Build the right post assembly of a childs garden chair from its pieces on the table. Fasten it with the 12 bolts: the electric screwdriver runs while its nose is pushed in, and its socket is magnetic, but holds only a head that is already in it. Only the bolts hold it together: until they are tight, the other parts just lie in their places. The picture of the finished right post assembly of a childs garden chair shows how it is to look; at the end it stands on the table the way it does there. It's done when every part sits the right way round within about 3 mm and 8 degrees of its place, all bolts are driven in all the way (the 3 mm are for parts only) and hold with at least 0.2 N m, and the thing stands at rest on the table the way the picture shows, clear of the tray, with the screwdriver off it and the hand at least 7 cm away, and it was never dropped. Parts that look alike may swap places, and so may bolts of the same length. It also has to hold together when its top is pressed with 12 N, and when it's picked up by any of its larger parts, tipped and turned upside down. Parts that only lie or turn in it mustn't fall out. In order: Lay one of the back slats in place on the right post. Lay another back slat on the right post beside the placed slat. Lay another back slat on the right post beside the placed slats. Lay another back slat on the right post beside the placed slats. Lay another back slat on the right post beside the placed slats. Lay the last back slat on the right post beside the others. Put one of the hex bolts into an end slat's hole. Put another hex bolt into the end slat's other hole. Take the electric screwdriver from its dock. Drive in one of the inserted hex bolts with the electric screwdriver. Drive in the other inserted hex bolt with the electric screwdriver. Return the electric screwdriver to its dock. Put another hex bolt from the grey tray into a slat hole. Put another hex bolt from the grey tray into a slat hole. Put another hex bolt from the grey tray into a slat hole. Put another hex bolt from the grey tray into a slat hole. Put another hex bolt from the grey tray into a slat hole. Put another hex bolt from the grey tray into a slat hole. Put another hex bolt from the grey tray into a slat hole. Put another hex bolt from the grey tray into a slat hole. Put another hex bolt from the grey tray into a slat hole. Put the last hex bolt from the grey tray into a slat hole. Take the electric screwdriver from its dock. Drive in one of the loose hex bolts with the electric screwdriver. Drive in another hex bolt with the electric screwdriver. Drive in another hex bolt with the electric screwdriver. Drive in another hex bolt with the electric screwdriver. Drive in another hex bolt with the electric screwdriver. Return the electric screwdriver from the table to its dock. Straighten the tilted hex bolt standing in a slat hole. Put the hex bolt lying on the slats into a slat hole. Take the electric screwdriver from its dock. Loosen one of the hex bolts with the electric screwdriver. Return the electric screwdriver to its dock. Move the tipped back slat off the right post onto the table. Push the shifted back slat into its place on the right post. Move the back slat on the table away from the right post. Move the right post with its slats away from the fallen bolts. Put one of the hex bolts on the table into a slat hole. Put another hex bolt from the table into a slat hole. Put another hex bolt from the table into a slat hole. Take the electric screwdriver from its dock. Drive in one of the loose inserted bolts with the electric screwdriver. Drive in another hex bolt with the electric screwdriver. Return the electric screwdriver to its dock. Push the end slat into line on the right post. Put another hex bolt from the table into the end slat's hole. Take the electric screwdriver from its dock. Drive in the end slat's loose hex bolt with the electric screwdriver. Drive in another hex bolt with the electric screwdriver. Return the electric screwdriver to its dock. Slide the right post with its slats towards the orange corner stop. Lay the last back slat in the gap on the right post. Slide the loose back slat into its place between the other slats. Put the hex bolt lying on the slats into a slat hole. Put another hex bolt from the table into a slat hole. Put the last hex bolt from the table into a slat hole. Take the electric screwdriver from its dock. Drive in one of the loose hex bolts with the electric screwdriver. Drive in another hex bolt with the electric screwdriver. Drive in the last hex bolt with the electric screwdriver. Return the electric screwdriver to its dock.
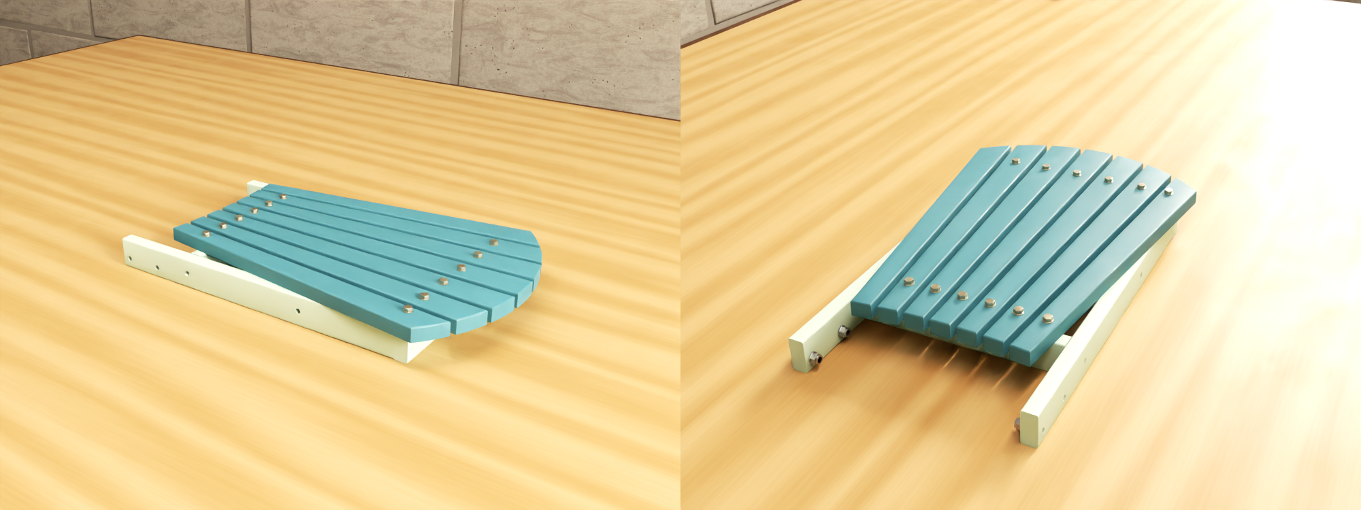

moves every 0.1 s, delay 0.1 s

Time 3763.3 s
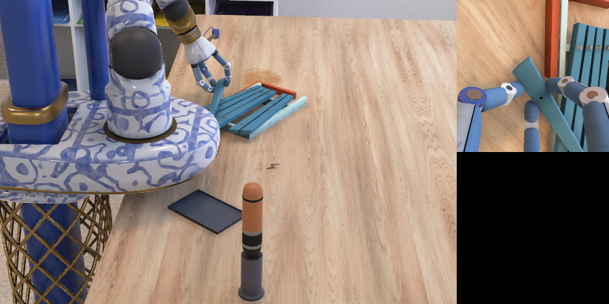C529 R492716736544590498536480409024t500481645i522513647m485506644e440600689

Ri494496498m499502501
Rt500502500i492495497m502501500
Rt500503499i490494496m504500498
hold
Rt500501500i492495497m502501500
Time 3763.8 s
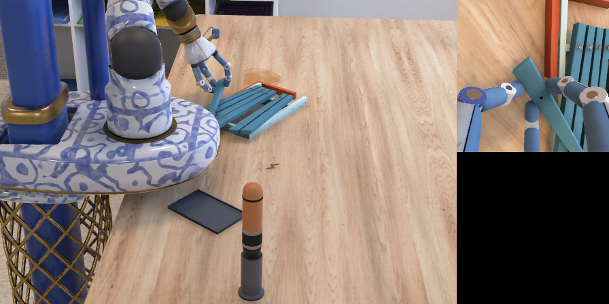C529 R492716736544590498536480409025t500480645i522513647m485507645e440600689

Rm501501500
hold
Rt500500499i493496498m500502500
Rt500499500i494497498m499502500
Rt500498500i495497498m498503501
